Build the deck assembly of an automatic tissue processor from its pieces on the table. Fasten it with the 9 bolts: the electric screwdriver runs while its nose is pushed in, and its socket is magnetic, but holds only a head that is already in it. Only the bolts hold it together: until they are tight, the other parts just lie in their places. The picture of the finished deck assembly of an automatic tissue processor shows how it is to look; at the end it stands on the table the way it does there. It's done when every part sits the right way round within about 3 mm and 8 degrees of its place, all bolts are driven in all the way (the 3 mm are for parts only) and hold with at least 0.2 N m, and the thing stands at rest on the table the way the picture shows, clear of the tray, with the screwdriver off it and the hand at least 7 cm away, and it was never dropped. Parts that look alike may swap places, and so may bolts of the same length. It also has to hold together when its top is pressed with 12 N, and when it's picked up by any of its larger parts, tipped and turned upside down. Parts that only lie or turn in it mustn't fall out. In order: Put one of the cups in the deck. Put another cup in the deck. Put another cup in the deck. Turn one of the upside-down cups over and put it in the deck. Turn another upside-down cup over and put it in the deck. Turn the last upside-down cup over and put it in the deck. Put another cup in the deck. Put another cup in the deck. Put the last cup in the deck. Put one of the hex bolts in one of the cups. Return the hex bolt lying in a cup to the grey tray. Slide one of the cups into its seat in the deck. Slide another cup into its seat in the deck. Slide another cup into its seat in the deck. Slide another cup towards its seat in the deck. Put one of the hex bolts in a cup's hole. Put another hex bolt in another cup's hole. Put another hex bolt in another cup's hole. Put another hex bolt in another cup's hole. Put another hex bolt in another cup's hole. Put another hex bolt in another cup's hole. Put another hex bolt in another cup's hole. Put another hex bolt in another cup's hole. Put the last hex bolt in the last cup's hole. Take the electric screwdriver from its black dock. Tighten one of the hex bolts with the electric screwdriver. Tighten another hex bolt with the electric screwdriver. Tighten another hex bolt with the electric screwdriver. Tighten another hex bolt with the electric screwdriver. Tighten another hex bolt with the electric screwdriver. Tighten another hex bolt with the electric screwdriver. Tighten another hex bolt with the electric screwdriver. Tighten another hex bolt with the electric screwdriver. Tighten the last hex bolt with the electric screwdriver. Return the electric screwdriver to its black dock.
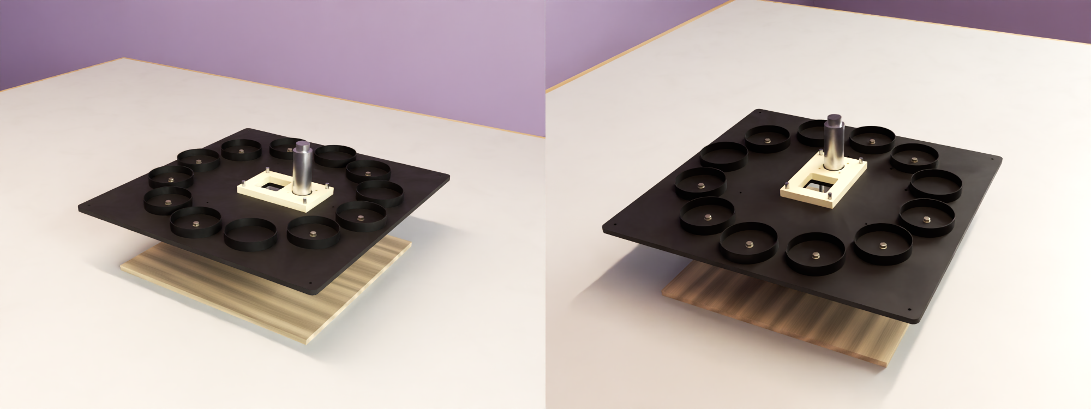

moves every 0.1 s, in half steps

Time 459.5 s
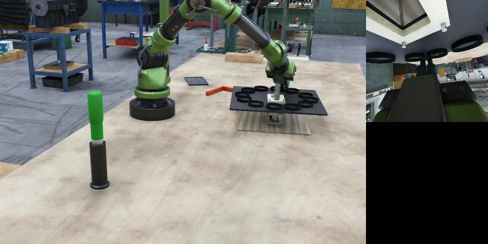C519 R598597643536566566412500548006e514516593

hold
hold
hold
hold
R501500502
hold
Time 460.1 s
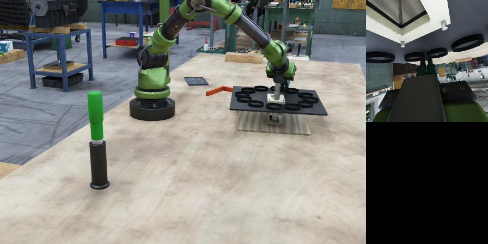C519 R599597643536566566412500548006e514516593

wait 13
R500500500500500500514
R500500500500500500509
hold
hold
hold
R500498500
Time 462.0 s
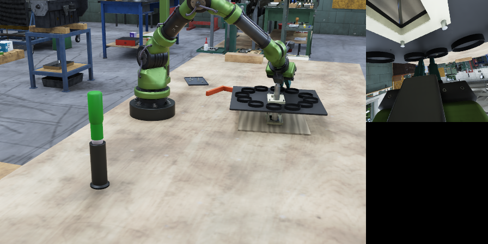C519 R599597643536566566412500548015e514516593

R499494498
R499490498498498501500
R500490500493494504500
R500492500484490508500
R499494498474484511506
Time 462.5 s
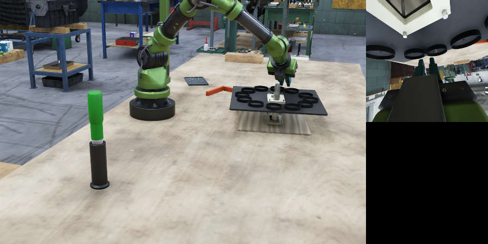C519 R599595643531571563410500544015e515514598

R497498497465478514500
R497502497459474516500
R499502496456472515500
R498504494453470512500
R498508494451470511500
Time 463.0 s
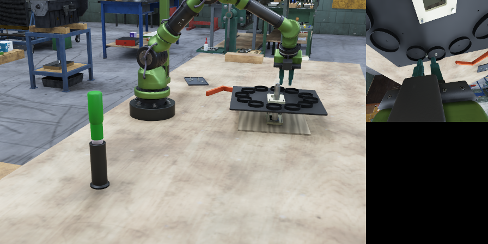C519 R598595642508593535402500520021e522512614

R499508496454472507500
R499506498459476504500
R499506496466480501500
R499506498479486501500
R499504498487494500500
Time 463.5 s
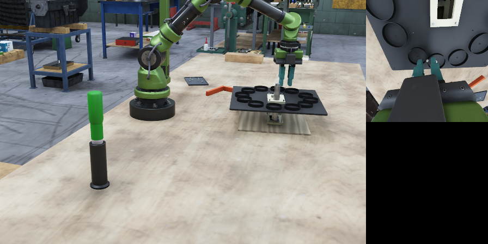C519 R598597641500600502400500499021e526513625

hold
hold
hold
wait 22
R500502500500500500494
R499506503
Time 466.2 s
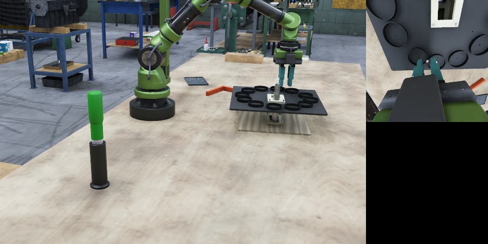C519 R598597641500600500400500499021e526513626

R499510503500500500492
R498510501
R498510501
R500506500
R500504500
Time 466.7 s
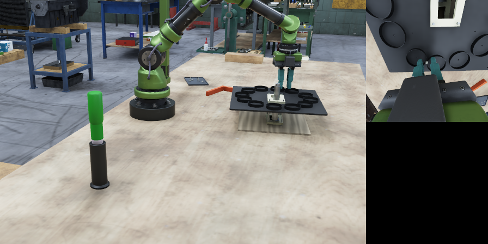C519 R597600641500600500400500499016e527513626

hold
R500502500
R500500500500500500487
hold
R500500500
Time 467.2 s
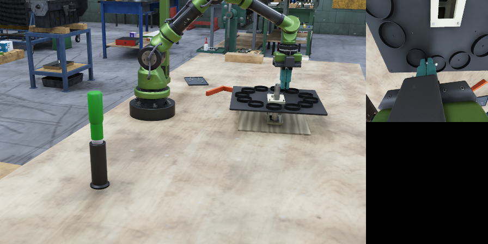C519 R597600641500600500400500499006e527513626

hold
hold
hold
hold
hold
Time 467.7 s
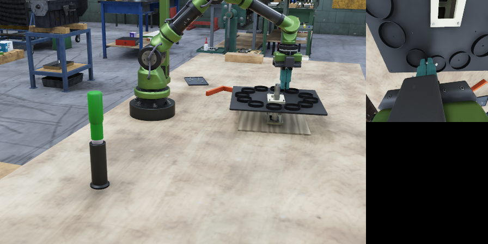C519 R597600641500600500400500499006e527513626

hold
hold
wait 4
R500496500
R500492500500498500500
R500488500
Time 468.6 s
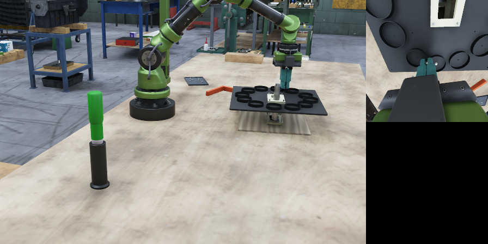C519 R597599641500600500400500498006e526513626

R501486496500490500500
R502486489500476500500
R506488479500458500500
R509492470500436500500e503508472
R509496463500420500500
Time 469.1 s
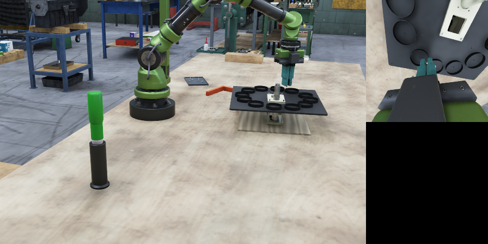C519 R598596637500600500406500466006e526513622

R507500459500410500500
R508500457500406500500
R510498454500406500500
R507498453500406500500
R506500456500404500500
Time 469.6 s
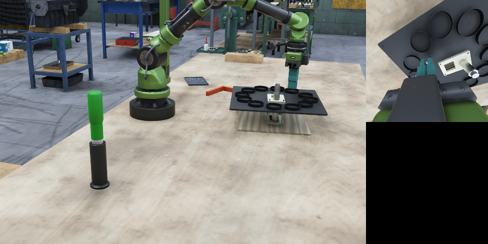C519 R600596626500600500458500409006e527516614

R506500456499404498500e500514464
R506500456499406498500
R506498456500406500500
R508500455498404501500
R508500455499404498500
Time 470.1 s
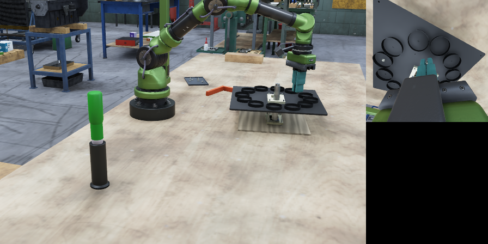C519 R602595612500600500553500415006e527520605

R506502456499406498500
R506500456500406500500
R505500454498404501500e503522472
R506502456500408500500
R505502460500418500500
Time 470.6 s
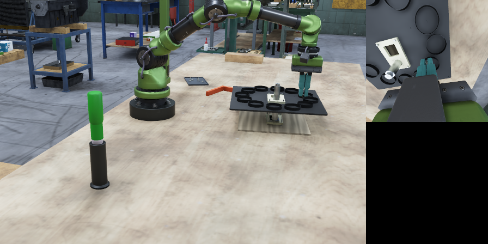C519 R604596600500600500599500489006e527525598

R504504469499432498500
R502508480499452498500
R502508487500470500500
R501510496
R500510500500496500500
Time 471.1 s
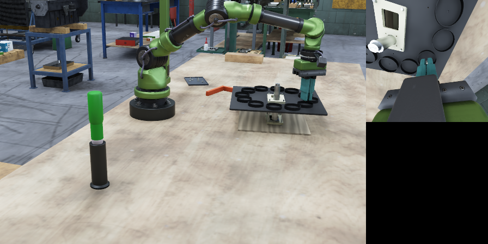C519 R604598594500600500596500528006e528528595

R500508500
R500504500
hold
hold
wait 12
R500504500
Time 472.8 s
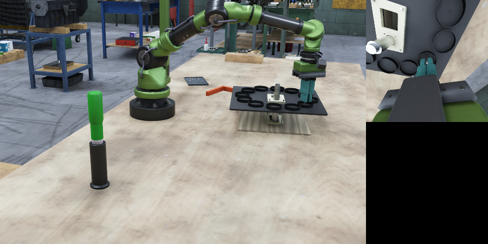C519 R605599594500600500596500529006e528528595

R498508501
R498508501
R500506500
R500504500
R500504500
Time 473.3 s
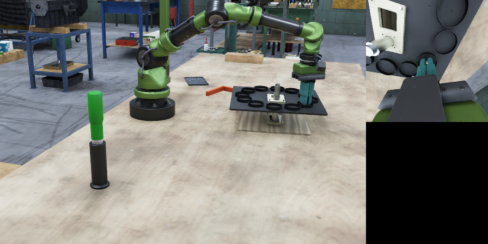C519 R604600595500600500596500529006e528528595

R499502498
hold
R502500499
R505500502
R501500504
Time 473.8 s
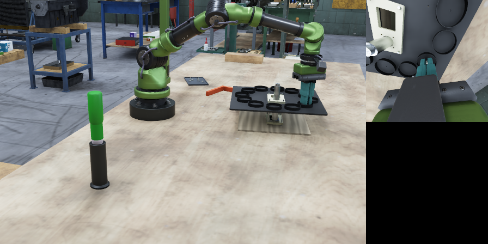C519 R605601595500600500596500529006e528529595

hold
R496500499
hold
R499500498
R501500497
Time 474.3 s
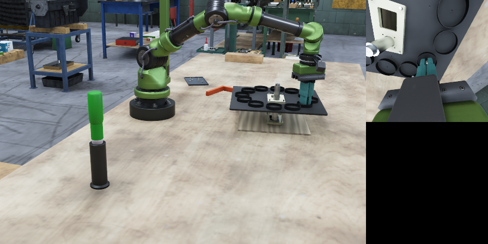C519 R604601594500600500596500529006e528528595

R502502499
hold
R503502501
R503500501
R503500501
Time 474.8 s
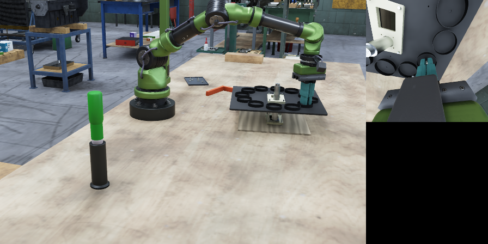C519 R605601595500600500596500529006e528529595

R504500499
R502502499
R500504500
R500504500
hold
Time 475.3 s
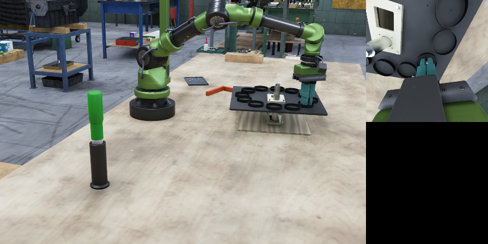C519 R605602595500600500596500529006e529529595

R500502500
hold
hold
R500500500
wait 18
R500498500
R502498499
R501498497
hold
R501500497
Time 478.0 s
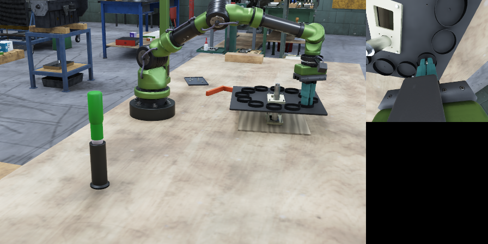C519 R605601594500600500596500529006e529529595

R502502499
hold
R501502502
R499500503
R498500501
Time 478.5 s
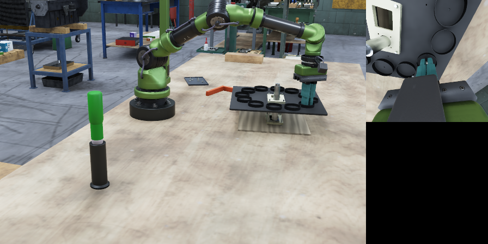C519 R605602594500600500596500529006e529530595

hold
R499500498
hold
R500500500
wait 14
R500500500500502500500
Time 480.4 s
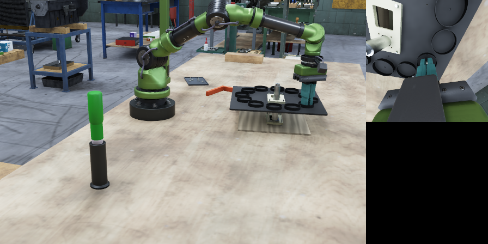C519 R605602594500600500596500529006e529530595

R500502500500518500500
R498502501500540500500
R498502501500566500500
R498502501501588502500e501498504
R498502501501598502500
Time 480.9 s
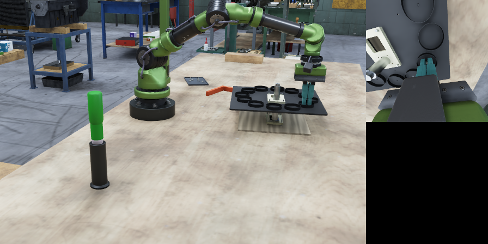C519 R605602594500600500598500481006e529529596

R498502501501602502500
R498502501501602502500
R498502501501602502500
R498502501500602500500e500494506
R499502503500602500500
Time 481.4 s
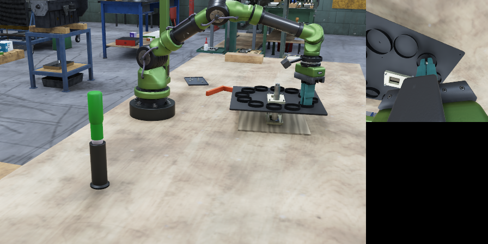C519 R605602594500600500540500408006e529527599

R499502503501602502500
R499502503501602502500
R499502503500602500500
R499502503500602500500
R501502502502602499500e503498508
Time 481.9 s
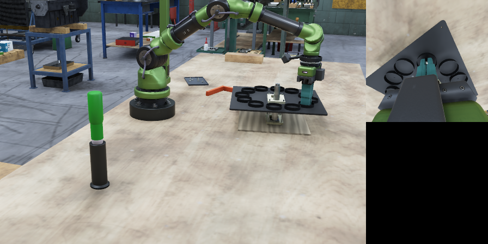C519 R605602595500600499438500421006e530524603

R501502502502602499500
R501500502500602500500
R501500502501602502500
R501500502502602499500
R501500502500602500500
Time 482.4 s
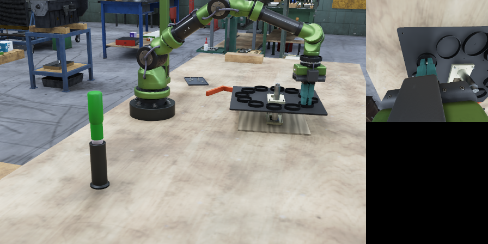C519 R605602595500600500400500507006e531523607

R500502500500602500500e504500511
R500502500500602500500
R500502500500602500500
R502502499501602502500
R502500499501602502500
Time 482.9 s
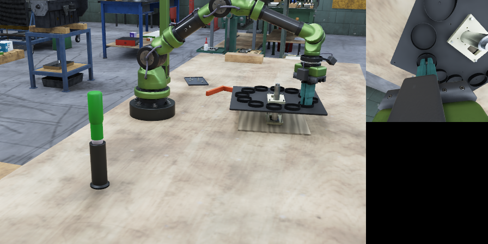C519 R605602595499600500450499587006e532523611

R502500499500600500500
R500498500500584500500
R500498500500562500500e500498506
R500496500500536500500
hold
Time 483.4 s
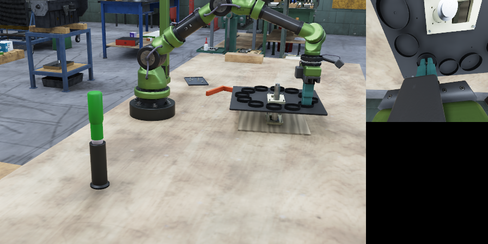C519 R605601595500600500507500600006e533523614

hold
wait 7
R500498500
R500496500
hold
R499498498
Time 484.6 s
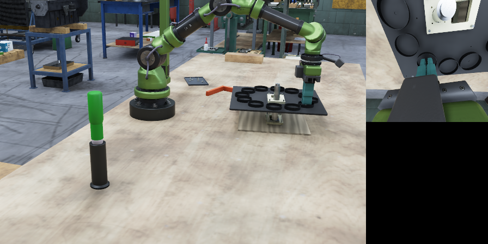C519 R606601595500600500507500600006e533523614

R499498498
hold
hold
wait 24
R500498500
R500494500
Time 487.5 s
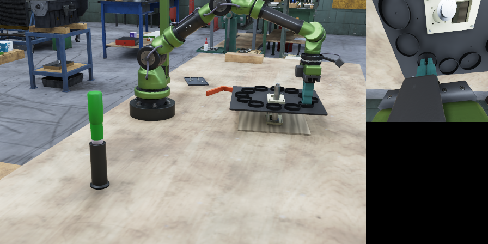C519 R605600595500600500507500600006e533523614

R501488502
R501486502
R500480506500496500500
R499476515500492500500
R498474532500480500500
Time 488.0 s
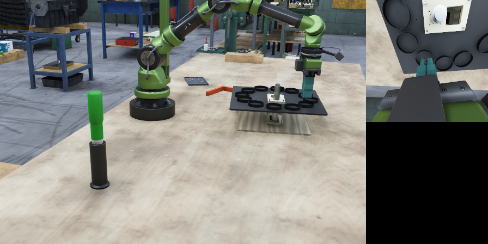C519 R605596597500600500504500600006e532521616

R496476550500468500500
R494478570500454500500
R494484587500444500500
R492490594500440500500
R488494595500438500500
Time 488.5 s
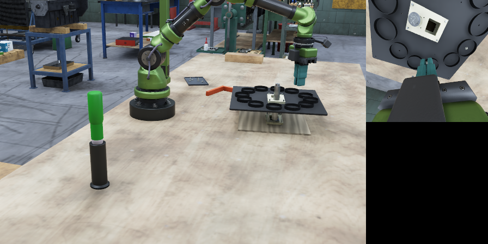C519 R604590619500600500454500589006e528515623

R486502594500436500500
R486508594500438500500e493492517
R488516582500444500500
R490518569500454500500
R490520550503468501500
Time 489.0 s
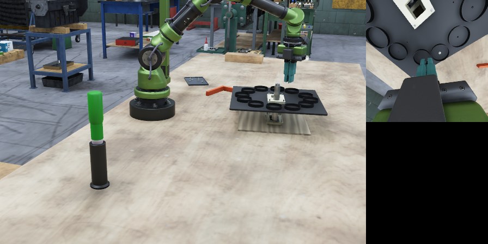C519 R600594642500600500416500554006e527513628

R493522530503480501500
R496518514500490500500
R499512504
R499506498
R499506498
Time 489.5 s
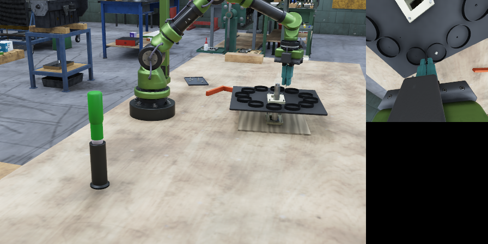C519 R599597644500600500413500549006e528514629

hold
hold
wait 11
R500502500
R500506500
R497510499
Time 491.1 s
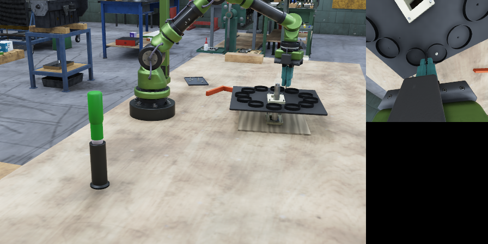C519 R599599644499600500413499549006e528514629

R497508497
R498506494
R498504494
R496502493
R496500493
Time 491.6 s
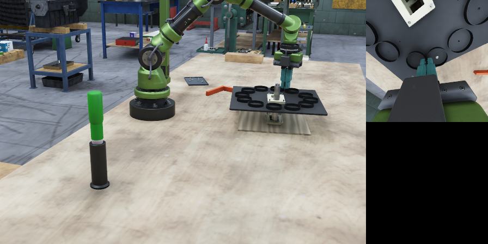C519 R598600643499600500413500549006e527514628

R496500495
R496500495
hold
R499500498
R499500498
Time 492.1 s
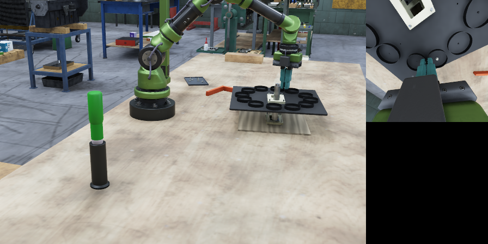C519 R598600642499600500413499549006e527513628

R499502498
hold
hold
hold
hold
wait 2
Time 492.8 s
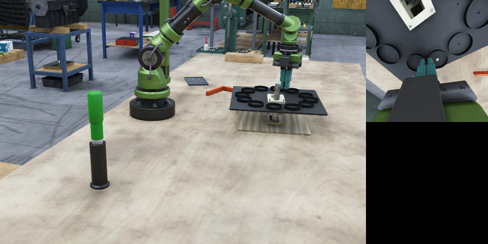C519 R598600641500600500413500549006e527513628

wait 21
R498500501500500500514
R498500501500500500509
R500500500
hold
hold
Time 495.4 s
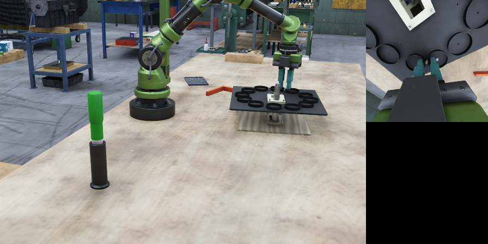C519 R598600642500600500413500549020e527513628

hold
hold
hold
hold
R499496498
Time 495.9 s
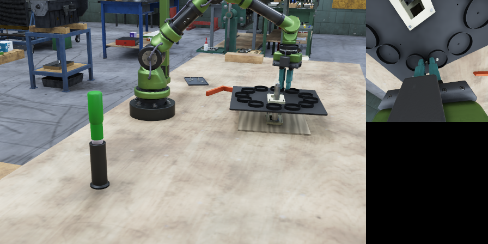C519 R598600641499600500413500549015e527513628

R499492498500498500500
R500488500500492500500
R501488502500478500500
R501490502500458500500
R500492500500438500506
